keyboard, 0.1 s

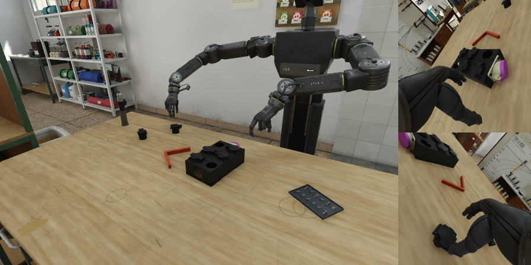R -161 460 1266, 1 100 0, -24 0 -97, 64, tips 13 1 105, 20 77 106, 5 78 105, -8 34 55, -18 33 50. L 239 424 898, 0 100 0, 94 0 34, 71, tips 13 2 104, 20 -81 105, 6 -81 106, -8 -34 55, -18 -33 50. Base. Camera 577, -2 42 91, 100 5 0

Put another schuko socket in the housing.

-
